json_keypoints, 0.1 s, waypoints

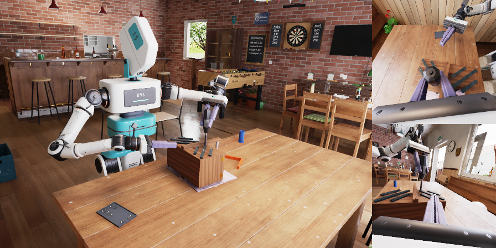R 481 -21 992, 42 90 -11, 91 -43 0, 2. L 494 180 1065, 15 -55 -82, -97 -26 0, 34. Base. Camera 1385 -744 1457, -72 63 -30, 65 76 4
{"right": {"points": [430.8, -129.0, 1005.1, 471.7, -16.4, 992.1, 491.2, -25.6, 992.1]}, "left": {"points": [476.5, 246.5, 1163.2, 467.9, 172.9, 1065.0, 520.3, 186.9, 1064.9]}, "base": [0.0, 0.0, 0.000]}

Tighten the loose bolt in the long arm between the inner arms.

{"right": {"points": [430.7, -129.4, 1005.4, 472.3, -17.1, 992.4, 490.4, -25.6, 992.3]}, "left": {"points": [484.4, 235.7, 1181.1, 480.2, 163.5, 1082.8, 523.0, 174.7, 1082.7]}}
